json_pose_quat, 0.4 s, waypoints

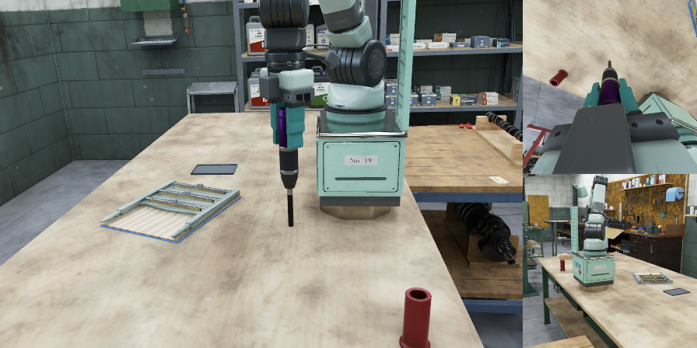R 145 403 1062, 0 0 -100, 64 -77 1, 34. Camera 81 1213 1284, 13 -93 -33, -99 -12 -5
{"arm": {"position": [0.145, 0.403, 1.062], "rotation": [0.002, 0.941, 0.338, 0.002], "gripper": 0.034}}

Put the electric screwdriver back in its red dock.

{"arm": {"position": [0.017, 0.509, 1.058], "rotation": [0.001, 0.961, 0.278, 0.002], "gripper": 0.000}}
